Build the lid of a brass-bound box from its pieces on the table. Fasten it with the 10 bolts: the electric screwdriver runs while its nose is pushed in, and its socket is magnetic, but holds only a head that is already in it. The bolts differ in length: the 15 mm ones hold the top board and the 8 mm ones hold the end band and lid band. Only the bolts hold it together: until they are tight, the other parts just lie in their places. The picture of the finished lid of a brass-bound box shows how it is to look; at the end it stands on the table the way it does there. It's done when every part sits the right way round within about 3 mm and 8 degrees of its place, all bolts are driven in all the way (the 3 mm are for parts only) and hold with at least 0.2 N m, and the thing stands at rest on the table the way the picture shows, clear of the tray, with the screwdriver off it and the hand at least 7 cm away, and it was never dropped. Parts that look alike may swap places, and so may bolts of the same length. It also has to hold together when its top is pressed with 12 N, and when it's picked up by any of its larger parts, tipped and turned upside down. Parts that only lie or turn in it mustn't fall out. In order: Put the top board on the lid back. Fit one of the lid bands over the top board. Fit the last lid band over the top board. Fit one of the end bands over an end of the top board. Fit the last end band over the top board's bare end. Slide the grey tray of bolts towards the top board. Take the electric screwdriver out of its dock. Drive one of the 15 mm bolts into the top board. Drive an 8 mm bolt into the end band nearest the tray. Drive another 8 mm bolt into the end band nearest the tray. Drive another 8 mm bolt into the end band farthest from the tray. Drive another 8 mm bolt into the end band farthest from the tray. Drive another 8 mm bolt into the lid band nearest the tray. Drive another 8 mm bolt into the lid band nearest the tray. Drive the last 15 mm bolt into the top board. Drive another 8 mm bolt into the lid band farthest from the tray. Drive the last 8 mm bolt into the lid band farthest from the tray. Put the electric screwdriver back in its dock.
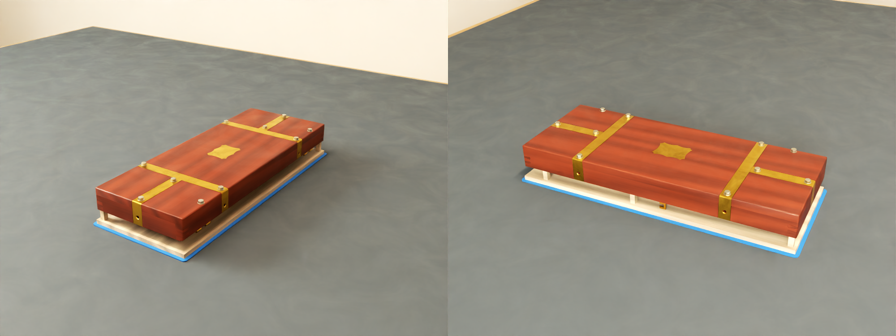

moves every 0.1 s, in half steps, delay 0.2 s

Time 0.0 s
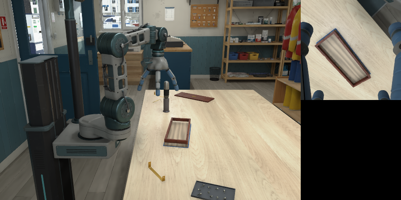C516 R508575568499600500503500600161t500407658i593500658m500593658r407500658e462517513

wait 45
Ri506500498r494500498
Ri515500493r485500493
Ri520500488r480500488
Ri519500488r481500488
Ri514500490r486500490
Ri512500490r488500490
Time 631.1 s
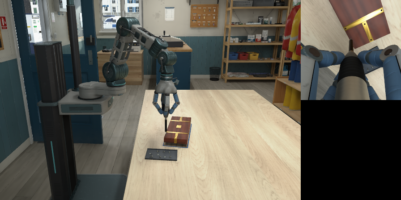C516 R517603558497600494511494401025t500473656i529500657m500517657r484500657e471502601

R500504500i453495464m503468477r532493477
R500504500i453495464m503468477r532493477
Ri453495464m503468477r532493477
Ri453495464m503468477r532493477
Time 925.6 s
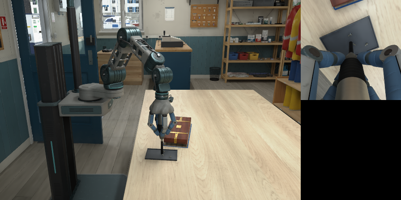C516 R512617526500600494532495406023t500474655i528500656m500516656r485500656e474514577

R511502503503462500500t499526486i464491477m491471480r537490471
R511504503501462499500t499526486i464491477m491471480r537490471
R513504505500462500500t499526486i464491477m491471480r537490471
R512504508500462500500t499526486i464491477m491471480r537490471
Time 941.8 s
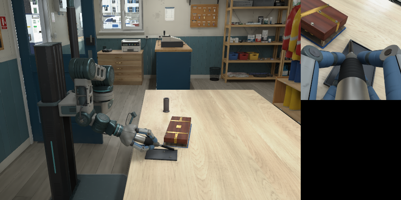C516 R500634532590543506491531405023t500474655i528500656m500516656r485500656e425544532

R504500502470486498500t499526486i463491476m492471480r537490471
R504500502472486499500t499526486i463491476m492471480r537490471
R506498500479490501500t499526486i463491476m492471480r536490472
R506496500487494501500t499526486i463491477m492471480r536490472
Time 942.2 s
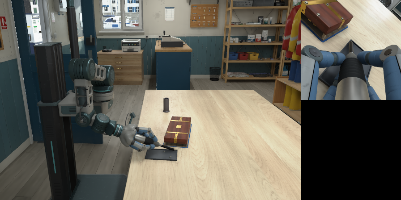C516 R500634532590542505501510400023t500474655i528500656m500516656r485500656e425545532

Rt499526486i463491476m492471480r537490471
Rt499526486i463491476m492471480r537490471
R504500502500498500500t499526486i463491476m492471480r536490472
Rt499526486i463491476m492471480r536490472
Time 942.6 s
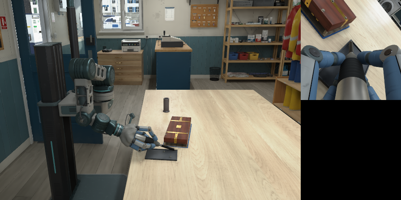C516 R501634532590543504504502400023t500474655i528500656m500516656r485500656e425544533

Rt499526486i463491476m492471480r536490472
Rt499526486i463491476m492471480r537490471
Rt499526486i463491476m492471480r537490471
R504498502t499526486i463491476m492471480r536490472
Rt499526486i463491476m492471480r536490472
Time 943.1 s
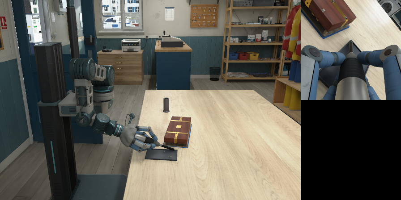C516 R501634531590542505505502400023t500474655i528500656m500516656r485500656e425545533

Rt499526486i463491476m492471480r536490472
R499496501t499526486i463491476m492471480r536490472
R490494501t499526486i463491476m492471480r537490472
R482494498t499526486i463491476m492471480r537490471
R473494498t499526486i463491476m492471480r536490472
R469494496t499526486i463491476m492471480r536490472
